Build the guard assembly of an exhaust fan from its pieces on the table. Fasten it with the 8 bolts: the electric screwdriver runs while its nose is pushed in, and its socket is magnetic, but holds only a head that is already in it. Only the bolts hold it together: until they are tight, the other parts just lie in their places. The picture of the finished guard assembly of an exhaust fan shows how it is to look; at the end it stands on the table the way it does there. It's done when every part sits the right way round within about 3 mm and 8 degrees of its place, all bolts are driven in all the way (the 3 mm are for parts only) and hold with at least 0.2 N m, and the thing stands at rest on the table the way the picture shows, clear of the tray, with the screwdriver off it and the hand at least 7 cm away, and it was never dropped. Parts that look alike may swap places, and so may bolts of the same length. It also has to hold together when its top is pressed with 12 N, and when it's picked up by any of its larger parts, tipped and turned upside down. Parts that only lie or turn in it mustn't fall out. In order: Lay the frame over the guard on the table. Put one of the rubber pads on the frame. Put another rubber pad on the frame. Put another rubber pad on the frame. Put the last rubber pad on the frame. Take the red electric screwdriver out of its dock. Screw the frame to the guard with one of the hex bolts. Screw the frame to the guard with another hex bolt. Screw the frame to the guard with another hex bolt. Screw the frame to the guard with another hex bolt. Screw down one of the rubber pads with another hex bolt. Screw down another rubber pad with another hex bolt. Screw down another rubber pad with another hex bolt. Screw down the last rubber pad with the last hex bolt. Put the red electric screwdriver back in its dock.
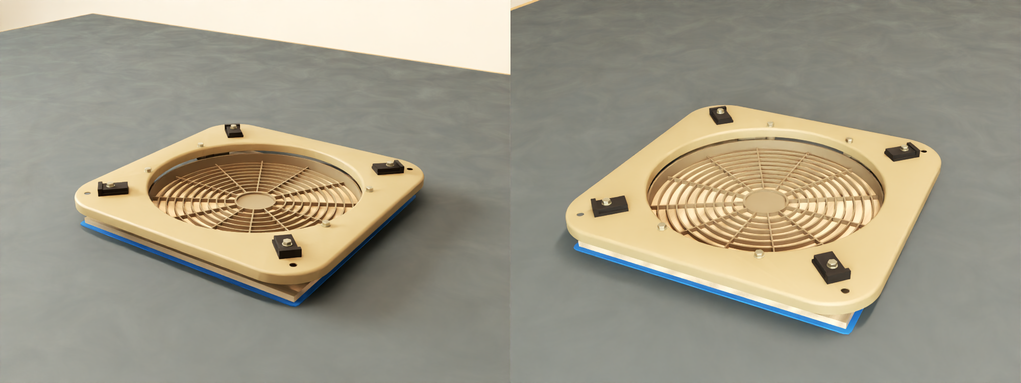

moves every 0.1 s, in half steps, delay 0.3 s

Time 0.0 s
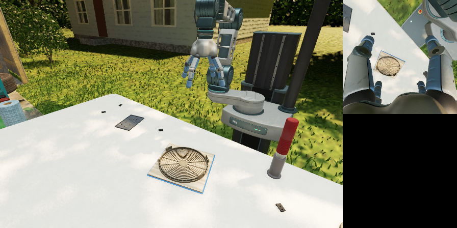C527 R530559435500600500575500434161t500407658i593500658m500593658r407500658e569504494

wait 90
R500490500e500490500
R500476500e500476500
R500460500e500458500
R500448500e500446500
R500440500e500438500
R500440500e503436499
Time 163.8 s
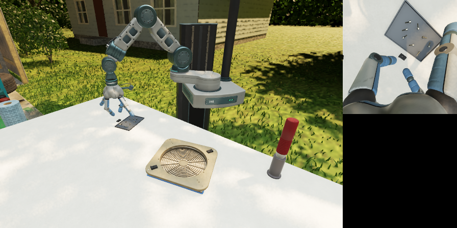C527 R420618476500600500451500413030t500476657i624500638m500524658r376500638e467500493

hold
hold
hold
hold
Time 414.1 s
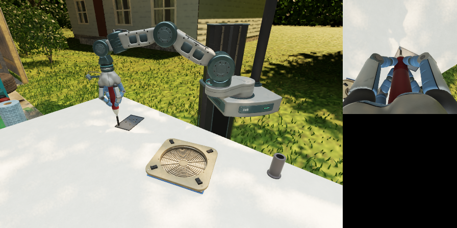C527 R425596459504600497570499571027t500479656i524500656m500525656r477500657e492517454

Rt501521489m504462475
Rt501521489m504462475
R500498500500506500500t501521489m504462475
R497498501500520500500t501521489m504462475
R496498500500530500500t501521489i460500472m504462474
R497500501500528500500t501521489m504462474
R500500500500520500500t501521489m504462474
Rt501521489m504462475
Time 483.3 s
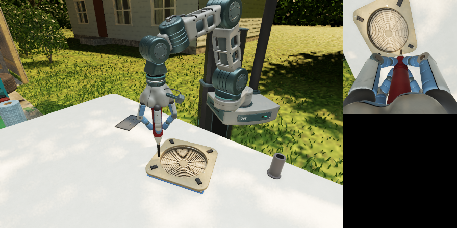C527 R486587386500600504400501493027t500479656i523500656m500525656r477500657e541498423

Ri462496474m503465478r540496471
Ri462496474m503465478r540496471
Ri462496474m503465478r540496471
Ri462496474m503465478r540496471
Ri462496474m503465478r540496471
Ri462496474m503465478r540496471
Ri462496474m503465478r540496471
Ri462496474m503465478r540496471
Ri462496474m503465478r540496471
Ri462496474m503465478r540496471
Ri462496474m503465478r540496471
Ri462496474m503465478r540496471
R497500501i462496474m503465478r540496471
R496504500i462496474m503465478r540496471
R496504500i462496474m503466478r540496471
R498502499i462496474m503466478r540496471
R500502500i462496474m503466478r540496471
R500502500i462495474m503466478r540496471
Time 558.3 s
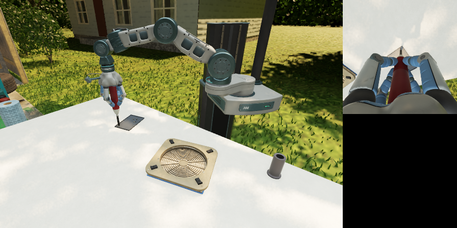C527 R426596459503600498541501591027t500479656i524500656m500525656r477500657e493513453

Rt501522488i461497473m504465478r539497473
R500498500t501522488i461497473m504465478r539497473
Rt501522488i461497473m504465478r539497473
Rt501522488i461497473m504465478r539497473
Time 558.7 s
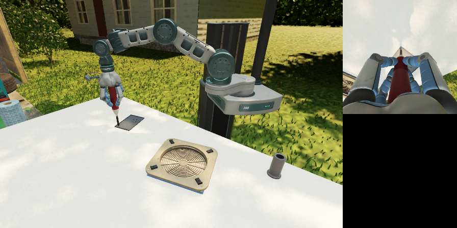C527 R424596459503600497555500584027t500479656i524500656m500525656r477500657e492514454

Rt501522488i461497474m504465478r539497473
Rt501522488i461497474m504465478r539497473
Rt501522488i461497473m504465478r539497473
Rt501522488i461497473m504465478r539497473
Rt501522488i461497473m504465478r539497473
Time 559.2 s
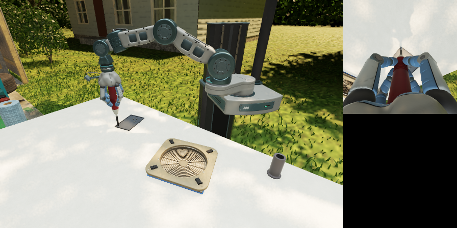C527 R425596459503600497555500584027t500479656i524500656m500525656r477500657e492514454

Rt501522488i461497474m504465478r539497473
Rt501522488i461497474m504465478r539497473
Rt501522488i461497473m504465478r539497473
Rt501522488i461497473m504465478r539497473
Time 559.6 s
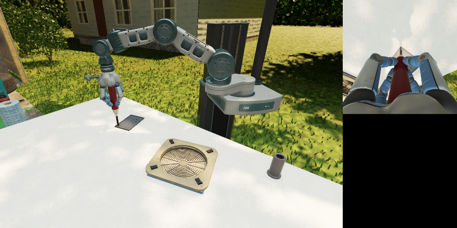C527 R425596459503600497555500584027t500479656i524500656m500525656r477500657e492514454

Rt501522488i461497473m504465478r539497473
Rt501522488i461497474m504465478r539497473
Rt501522488i461497474m504465478r539497473
R502498501499500502500t501522488i461497473m504465478r539497473
R516490504499500511500t501522488i461497473m504465478r539497473
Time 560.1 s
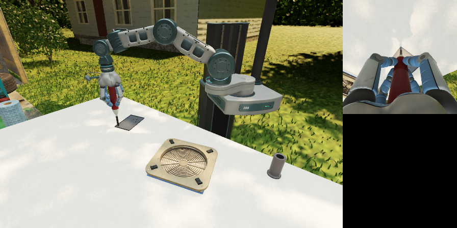C527 R425596459503600497555500584027t500479656i524500656m500525656r477500657e492514454

R535482507497498523500t501522488i461497473m504465478r539497473
R561484510493494539500t501522488i461497474m504465478r539497473
R580494515490492553500t501522488i461497474m504465478r539497473
R589512525486492560500t501522488i461497474m504465478r539497473
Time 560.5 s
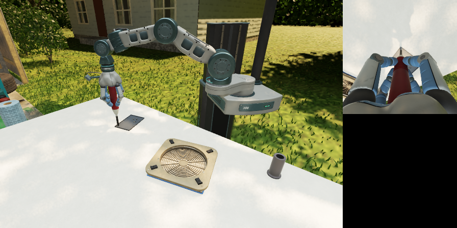C527 R426596459498600497554504584027t500479656i524500656m500525656r477500657e499508453

R588528531483490561500t501522488i461497473m504465478r539497473
R579546535482490560500t501522488i461497473m504465478r539497473
R572556536480490559500t501522488i461497473m504465478r539497473
R561556530480492555500t501522488i461497474m504465478r539497473
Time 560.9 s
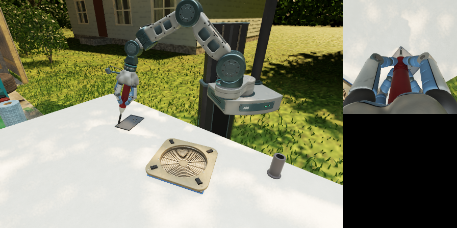C527 R441596463462591487543530585027t500480656i524500656m500525656r477500657e524495454

R547550527481494549500t501522488i461497474m504465478r539497473
R533542520486496540500t501522488i461497473m504465478r539497473
R525532513490496531500t501522488i461497473m504465478r539497473
R514520508493498517500t501522488i461497473m504465478r539497473
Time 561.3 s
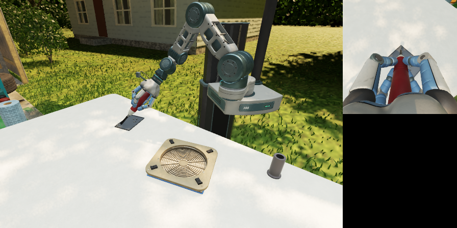C527 R454607469430566473520555581027t500480656i524500656m500526656r477500657e529506477

Rt501522488i461497473m504465478r539497473
Rt501522488i461497473m504465477r539497472
Rt501522488i461497473m504465477r539497472
R503498499i461497474m504465478r539497473
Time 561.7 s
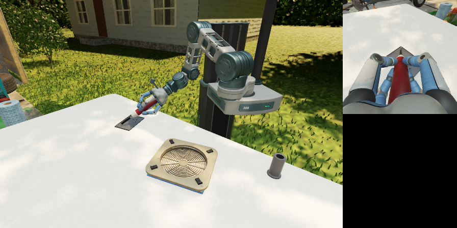C527 R458612471420550468507562578027t500480656i524500656m500526656r477500657e531518488

Rt501522488i461497474m504465478r539497473
Rt501522488i461497473m504465477r539497472
Rt501522488i461497473m504465478r539497473
Rt501522488i461497473m504465477r539497472
Ri461497474m504465478r539497473
Rt501522488i461497473m504465477r539497472
